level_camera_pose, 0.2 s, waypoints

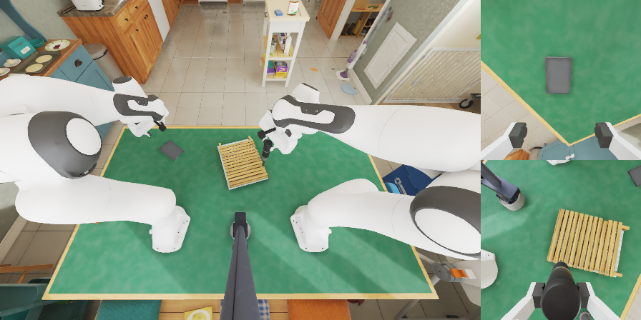R 130 606 434, -40 89 -23, -50 0 87, 36. L -451 657 572, 0 100 0, -57 0 -82, 80. Head 0 60. Camera 1656, 0 87 50, 100 0 0
R533651359460589477450500587036 L387664393500600500443500418080 E500500

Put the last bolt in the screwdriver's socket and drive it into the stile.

R533652359460589477450500587026
